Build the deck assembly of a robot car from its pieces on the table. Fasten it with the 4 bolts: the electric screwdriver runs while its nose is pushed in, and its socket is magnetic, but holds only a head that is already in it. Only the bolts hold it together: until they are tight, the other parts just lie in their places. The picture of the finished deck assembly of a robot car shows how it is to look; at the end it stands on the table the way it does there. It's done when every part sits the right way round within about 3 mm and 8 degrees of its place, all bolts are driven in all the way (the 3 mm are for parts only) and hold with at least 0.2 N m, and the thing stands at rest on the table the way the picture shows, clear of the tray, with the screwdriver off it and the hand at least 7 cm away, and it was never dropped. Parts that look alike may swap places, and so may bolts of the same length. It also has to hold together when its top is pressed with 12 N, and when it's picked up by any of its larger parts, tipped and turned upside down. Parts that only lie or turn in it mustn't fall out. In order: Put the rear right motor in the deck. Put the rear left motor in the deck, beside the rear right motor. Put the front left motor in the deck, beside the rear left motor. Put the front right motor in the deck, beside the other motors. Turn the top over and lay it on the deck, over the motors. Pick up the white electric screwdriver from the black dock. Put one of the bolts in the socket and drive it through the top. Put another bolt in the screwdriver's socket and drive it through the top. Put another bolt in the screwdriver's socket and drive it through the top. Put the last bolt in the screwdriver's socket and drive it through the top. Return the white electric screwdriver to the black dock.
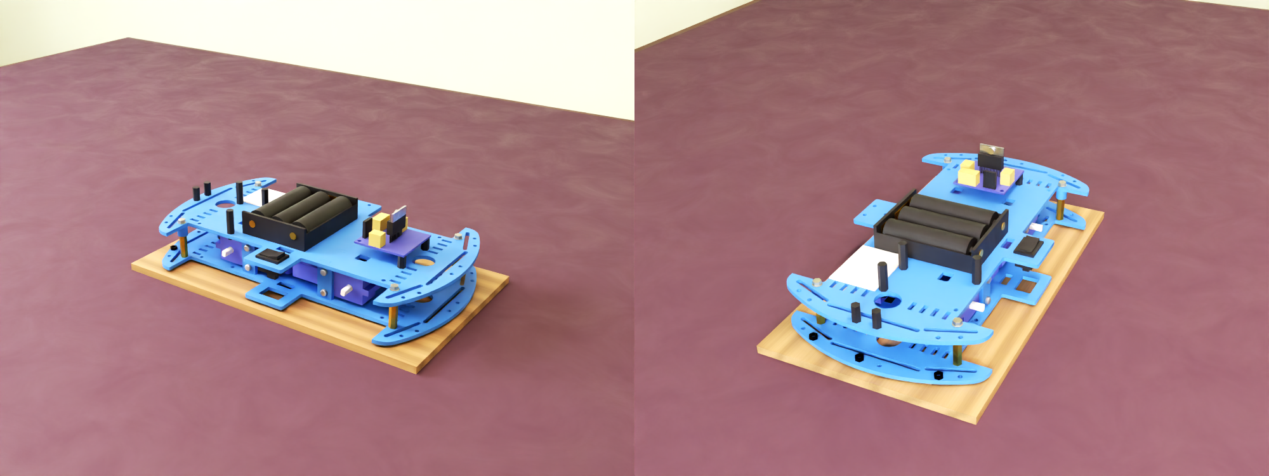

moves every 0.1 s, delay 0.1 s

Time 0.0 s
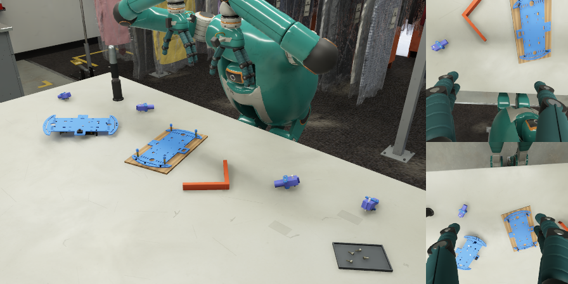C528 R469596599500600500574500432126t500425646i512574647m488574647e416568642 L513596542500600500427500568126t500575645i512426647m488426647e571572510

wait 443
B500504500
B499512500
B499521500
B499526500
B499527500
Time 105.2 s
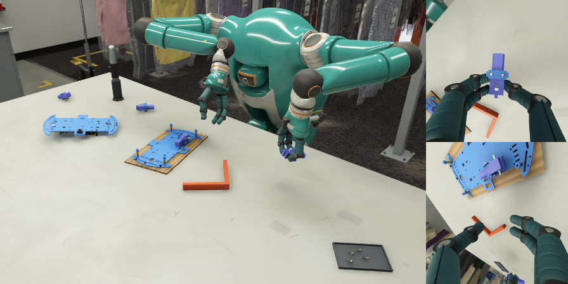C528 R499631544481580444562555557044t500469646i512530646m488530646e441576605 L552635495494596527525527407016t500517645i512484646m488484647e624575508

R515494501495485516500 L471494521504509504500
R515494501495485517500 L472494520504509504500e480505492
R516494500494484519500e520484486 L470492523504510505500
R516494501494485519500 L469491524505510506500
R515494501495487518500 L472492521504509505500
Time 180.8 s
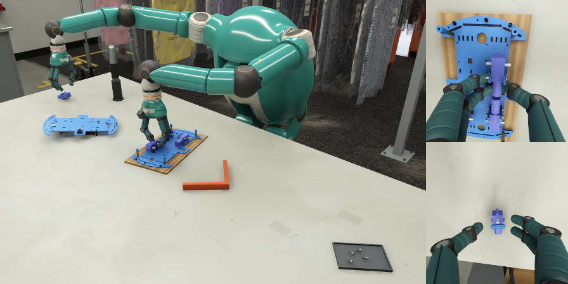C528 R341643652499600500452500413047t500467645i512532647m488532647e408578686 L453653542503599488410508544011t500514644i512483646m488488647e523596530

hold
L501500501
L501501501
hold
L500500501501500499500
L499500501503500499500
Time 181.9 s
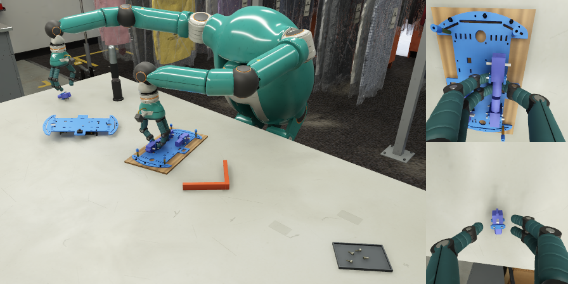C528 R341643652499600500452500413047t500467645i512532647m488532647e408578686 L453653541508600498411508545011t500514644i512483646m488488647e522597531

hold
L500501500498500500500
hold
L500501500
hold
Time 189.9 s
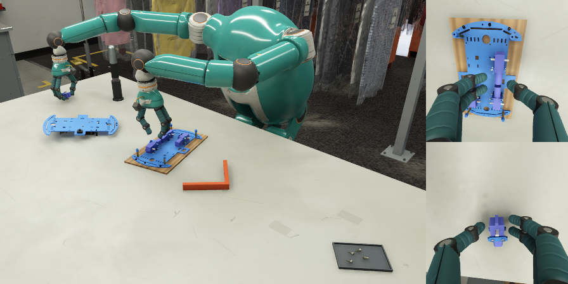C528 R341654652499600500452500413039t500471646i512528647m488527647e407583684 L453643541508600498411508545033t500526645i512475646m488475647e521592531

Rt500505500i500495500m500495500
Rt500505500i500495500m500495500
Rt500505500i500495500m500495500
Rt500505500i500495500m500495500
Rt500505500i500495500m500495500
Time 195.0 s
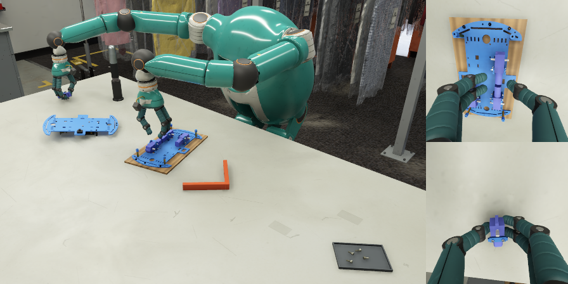C528 R341654652499600500452500413016t500483645i512516646m488516646e407583684 L453643541508600498411508545033t500526646i512475646m488475647e521592530

R505481496499499500500 L495492502506486502500
R514478488497497501500 L493489504509478503500m500498500
R524479480496494501500 L492487505510473503500
R533483475494491502500e509482524 L492486506511473502500
R535487473493491502500 L492486506511475501500
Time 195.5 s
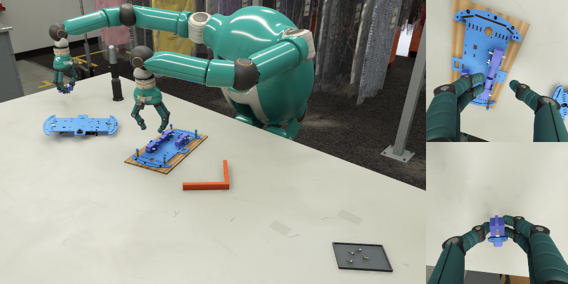C528 R348644645498600496457495410016t500483645i512516646m488516646e410575693 L449637544502599513401500511043t500531646i512470646m488471647e522592530

R532489475494492501500 L493487505510478500500
R527489477495493501500 L492486505510479500500
R526491478495493501500 L493489505511477498500
R527490478495493501500 L493488505512477497500
R528489476494492502500 L494489505511479497500
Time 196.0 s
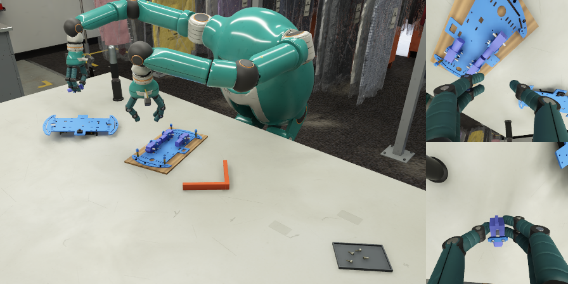C528 R363639633496599486470485406016t500483645i512516646m488516646e412572699 L445631547494595530404503472043t500531646i512470646m488471647e522592530

R528490477494492502500 L494489505511480496500
R525491478495493502500m500478490e502494503 L493489504512479495500
R524492479495494502500 L492489505513479495500
R527491477495493502500 L493490504513480495500
R529491477495492502500 L493491504513481494500
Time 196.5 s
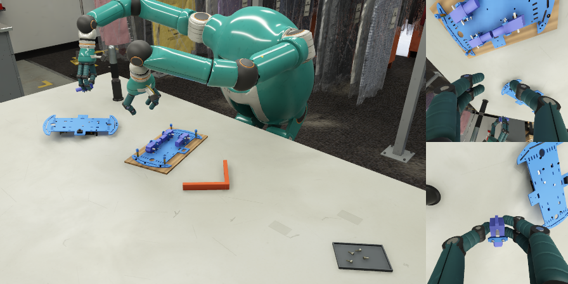C528 R377633621494597476484475405016t500483645i512516646m488516646e414570702 L441624550486588546423520439043t500531646i512470646m488471647e521592530

R527490479495493503500 L493488505514481492500
R526491480495494503500 L493487506514481491500
R530490476495493503500 L493488505513483492500
R531490475495492503500 L493490504514483492500
R527492478495493503500 L493490504516482490500
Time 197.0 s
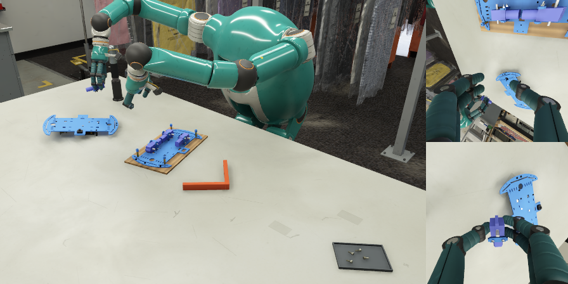C528 R393628609492594466498466406016t500483645i512516646m488516646e414569701 L437618553479577561452546425043t500531646i512470646m488471647e521592531

R525492479495494503500 L493490505516483489500
R528490476495493504500 L492490506515485489500
R529489475495493504500e496496487 L492489506515485488500
R525490478495494504500 L491487506518484486500
R525491479495494504500 L491488508520484485500
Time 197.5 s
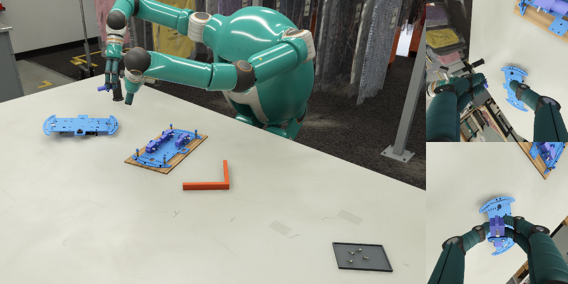C528 R409622595491589456514457411016t500483645i512516646m488516646e412568695 L432611556472560575491576435043t500531646i512470646m488470647e519593533

R529490477495493504500 L491492510519485485500
R532488474495492505500 L491496511514489489500
R533488472494492506500 L493501512507495495500
R529490476495493505500 L495504510
R521492483496495503500 L497503505
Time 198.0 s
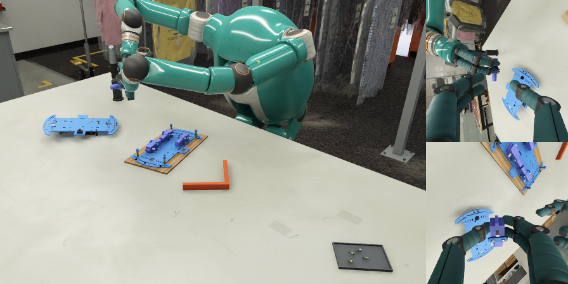C528 R426617581489584446530451418016t500483645i512516646m488516646e409568683 L428609562467547582518588457043t500531646i512470646m488470647e518597535

R513495491497497502500e500496489
R506498496499499501500 Le500502500
Rm500477489
hold
L500497500
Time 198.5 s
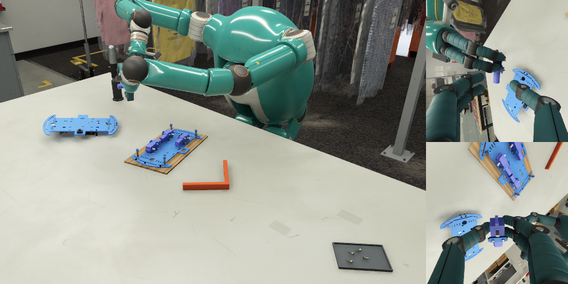C528 R430615577489582443534450421016t500483645i512516646m488516646e409568680 L427609562467547582518588457043t500531646i512470646m488470647e517597535

R500500501m500478490
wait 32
Rm500477489
hold
hold
hold
hold
hold
Ri500478490
Rt500524489
hold
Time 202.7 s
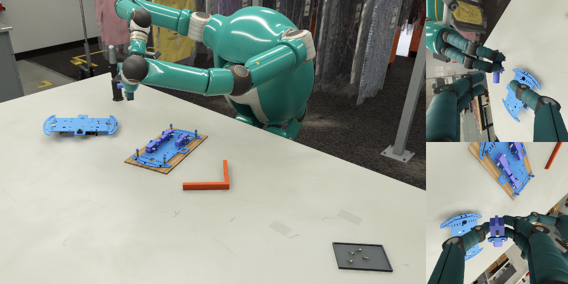C528 R430615578489582443534449421016t500483645i512516646m488516646e409568680 L427609562467547582517588457043t500531646i512470646m488470647e517597535

hold
Rt500525488m500478490
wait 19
L498502503
L496504508499499499500
L493506513498499499500
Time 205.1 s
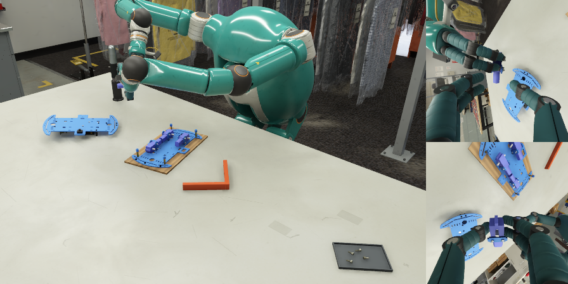C528 R430615578489582443534449421016t500483645i512516646m488516646e409568680 L427609563467547582517588457043t500531646i512470646m488470647e517597535

L492508517498500500500
L492508517498500500500
L494508514
L496506510
L497505507t500498500m500501500
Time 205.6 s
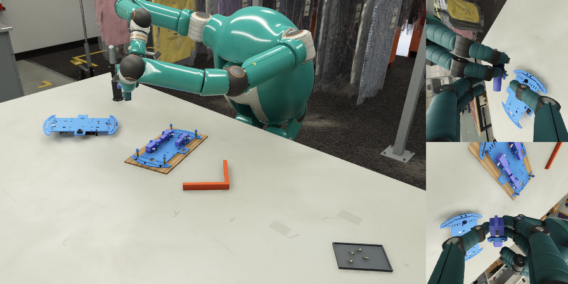C528 R430615578489582443534449421016t500483645i512516646m488516646e409568680 L423613571466550580519587454043t500531646i512470646m488470647e515599537

L498502504t500494500i500505500m500505500
hold
Lt500494500m500505500
Lt500494500i500504500m500505500
Lt500494500i500504500m500505500
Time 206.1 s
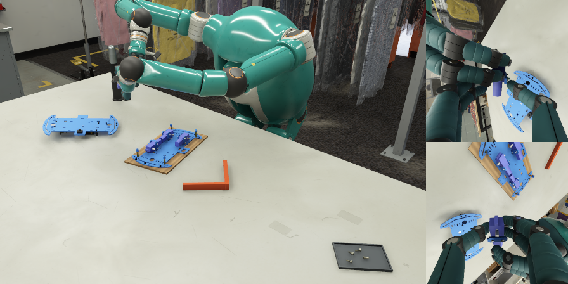C528 R430615578489582443534449421016t500483645i512516646m488516646e409568680 L422615573466550580518587454033t500525646i512474646m488475647e515600538

Lt500494500i500504500m500505500
Lt500494500i500504500m500505500
Lt500494500i500504500m500505500
Lt500494500i500504501m500505500
Lt500499500i500504501m500505500
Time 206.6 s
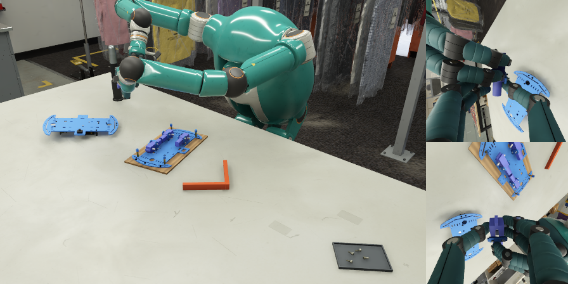C528 R430615578489582443534449421016t500483645i512516646m488516646e409568680 L422615573466550580519587454016t500515646i512480646m488483647e515600538

Li500499500m500505500
Li500500499m500506500
Lt500492497i500506498m500504498
Lt500480491i500515495m500511495
Lt500472485i500522492m500518491
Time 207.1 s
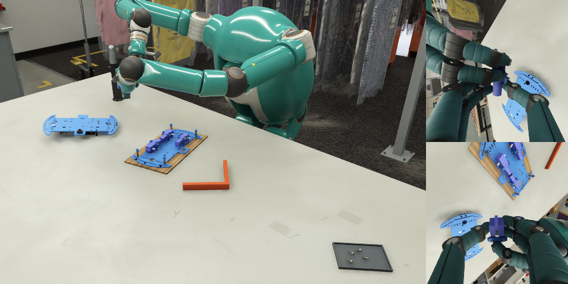C528 R430615578489582443534449421016t500483645i512516646m488516646e409568680 L422614573466550580518587454014t500516646i512481647m488487647e515600538

Lt500471484i500523491m500521490
hold
hold
hold
hold
hold
hold
Lm500521490
L500500500
hold
hold
hold
Li500523490
hold
hold
hold
hold
Lt500473485
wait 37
Li500524489
hold
Lt500473486
hold
hold
hold
hold
Rt500516494i500487495m500487495
Rt500503499i500498499m500498499
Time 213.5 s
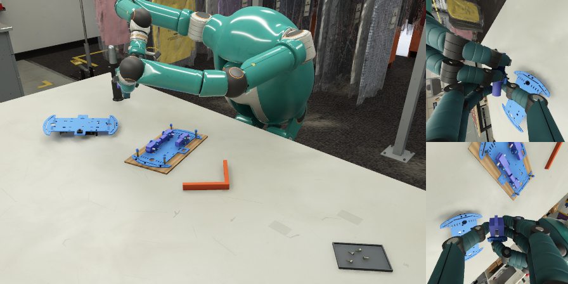C528 R430615578489582443534449421016t500483645i512516646m488516646e409568680 L422615573466550580519587454011t500513646i512483646m488487646e515600538

Rt500499500i500501500m500501500
Rt500498500i500502500m500502500
Rt500497500i500503500m500503500
Rt500494500i500506500m500506500
Rt500487500i500513500m500513500
Rt500489500
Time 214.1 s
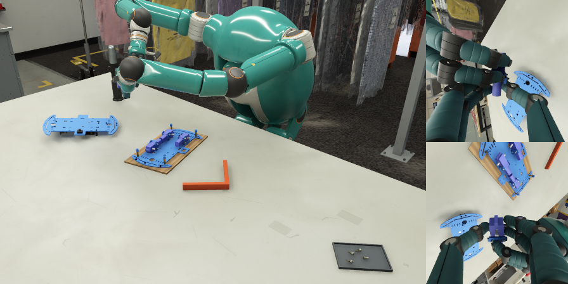C528 R430615578489582443534449421025t500478645i512520646m488520646e409568680 L422615573466550580518587454011t500513646i512483646m488487646e515600538

hold
hold
hold
hold
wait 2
R500498501e501495501 Lt500474486
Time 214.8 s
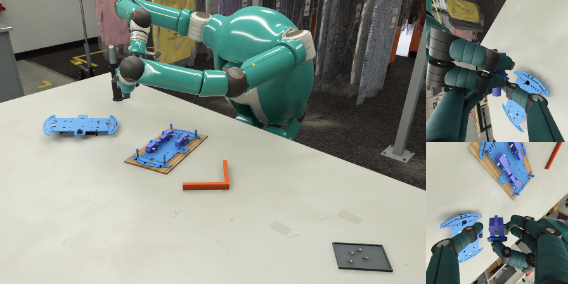C528 R430615578489582443534449421047t500467645i512531646m488532646e409568680 L422615573466550580518587454011t500513646i512483646m488487646e515600538

R501492505
R503485510 L501501499499501501500
R504480515 L505504497495504504500
R504476517 L509504493490508508500
R504478515 L513506488483512513500
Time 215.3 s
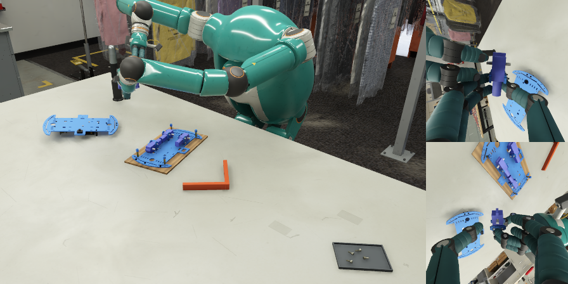C528 R431608582489582443534449421047t500467645i512531646m488532646e410565684 L424615572468552579513585449011t500513645i512483646m488487646e515599538

R504482512 L516507485480515516500
R502485510 L517507485480516516500
R501489508 L516508486482516514500
L515508488483515512500
L514508488484515510500
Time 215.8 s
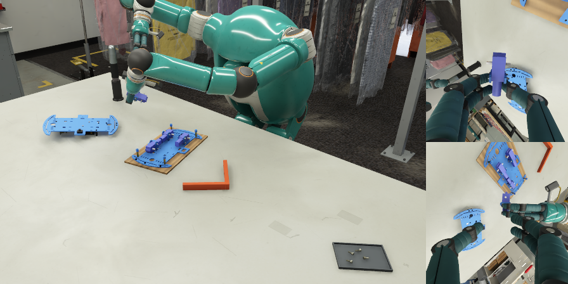C528 R433599588489582443534449421047t500467645i512531646m488532646e412562690 L433620563471571565471558424011t500513645i512483646m488487646e522597531

L514508487484517510500
L515507488484518510500e508500493
L515507489484517509500
L514507489485518508500
L515507488484519508500
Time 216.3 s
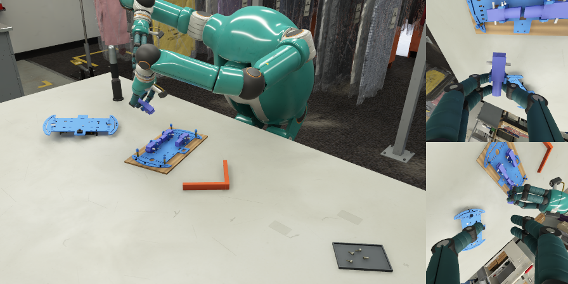C528 R433599588489582443534449421047t500467645i512531646m488532646e412562690 L441625557476583550438527426011t500513645i512483646m488487646e527597527

L515508488484520507500
L515508488485519506500
L514508489486519505500
L514509489486521504500
L514508489486522504500
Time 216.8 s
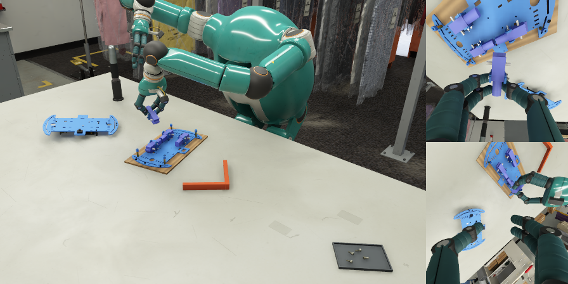C528 R433599588489582443534449421047t500467645i512531646m488532646e412562690 L449629550482593533413501451011t500513645i512483646m488487646e532595523

L514507488486521503500
L514507488487520502500
L514508488487521501500
L514509488486523500500
L514508488487522500500
